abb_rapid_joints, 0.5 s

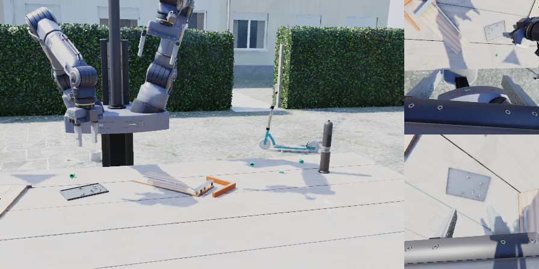R joints -2 49 12 87 -36 56 -5, 525 -125 189, -1 0 -100, -63 78 1, 53. L joints -22 13 -5 84 -5 85 18, 428 132 474, 0 -24 -97, 0 -97 24, 110. Torso joints 585. Base. Camera 1903 -68 538, -94 24 -23, 24 97 2
T_ROB_R: MoveAbsJ [-2.4,48.5,12.2,86.7,-35.7,56.0,-4.9], vmax, fine, tool0;
T_ROB_R: g_MoveTo 52.7;
T_ROB_L: MoveAbsJ [-22.3,13.2,-4.6,84.1,-4.9,84.6,18.3], vmax, fine, tool0;
T_ROB_L: g_MoveTo 110.0;
Set_torso [585.4];
Set_base [0.0,0.0,0.0];

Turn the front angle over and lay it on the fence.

T_ROB_R: MoveAbsJ [5.3,50.0,7.7,83.0,-33.9,53.1,-3.6], vmax, fine, tool0;
T_ROB_R: g_MoveTo 82.1;
T_ROB_L: MoveAbsJ [-11.1,14.2,-4.6,94.4,16.6,69.8,1.3], vmax, fine, tool0;
Set_base [0.0,-0.1,0.0];
